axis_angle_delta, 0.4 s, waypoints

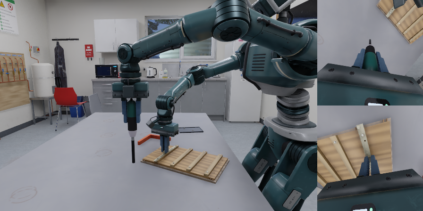R 493 49 43, 0 0 -100, 89 -46 0, 7. L 591 250 232, 0 0 -100, -100 1 0, 30. Base. Camera 451 899 404, 8 -98 -19, -100 -8 -1

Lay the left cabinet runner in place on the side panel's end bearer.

right position: -0.2 -0.1 -0.4; rotation: -0.77 0.52 0.39 1.4; gripper: 0.0
left position: 0.0 0.0 0.1; gripper: 0.0
base: 0.0 0.0 0.0
